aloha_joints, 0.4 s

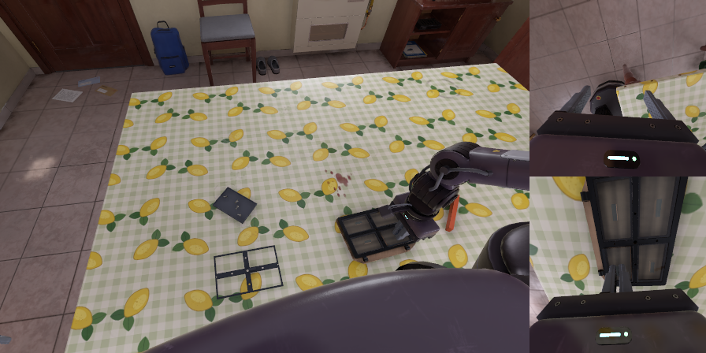R joints 69 96 -109 111 -56 -12 17, 248 -465 34, -8 -3 -100, 99 -10 -7, 5. L joints 29 112 -62 124 -54 0 -13, 263 458 132, 0 0 -100, 86 -51 1, 98. Torso joints 756. Base. Head -20 55. Camera 120 -25 696, 54 -20 -82, -34 -94 0
[0.502, 1.946, -1.077, 2.159, -0.939, -0.002, -0.224, 0.89, 1.207, 1.680, -1.908, 1.932, -0.976, -0.207, 0.294, 0.04, 0.756, 0.000, 0.000, 0.000, -0.351, 0.960]

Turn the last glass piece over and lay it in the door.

[0.502, 1.946, -1.076, 2.158, -0.940, -0.002, -0.224, 0.89, 1.206, 1.676, -1.906, 1.920, -0.971, -0.178, 0.284, 0.04, 0.756, 0.000, 0.000, 0.000, -0.350, 0.960]
